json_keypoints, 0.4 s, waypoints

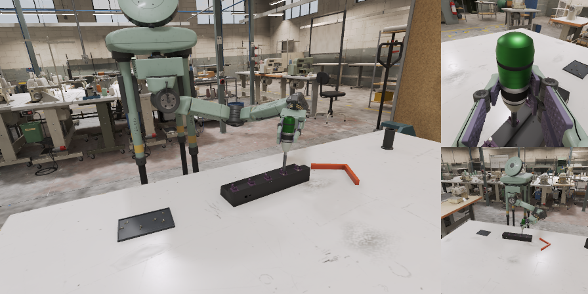R 732 284 177, 67 -69 -25, -70 -71 7, 37. Base. Camera 1355 -198 429, -87 35 -34, 39 92 -6
{"arm": {"points": [650.6, 367.4, 207.7, 751.5, 304.3, 175.2, 711.7, 264.2, 178.9]}, "base": [0.0, 0.0, 0.000]}

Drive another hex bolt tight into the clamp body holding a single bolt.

{"arm": {"points": [651.4, 368.1, 204.5, 746.3, 299.3, 171.6, 718.0, 270.8, 174.3]}, "base": [0.1, 0.0, 0.000]}
